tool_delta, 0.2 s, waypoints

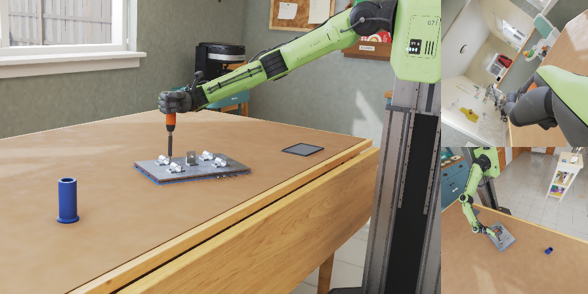R -107 255 1452, 29 -4 -96, -96 1 -29, 0, tips 35 64 102, 20 38 68, 6 37 67, -9 34 61. Base. Camera 466, 1 25 97, 100 -5 0

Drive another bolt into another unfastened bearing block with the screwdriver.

R500500499500499500500t499501500i502509489m500509490r500508494 B500500500
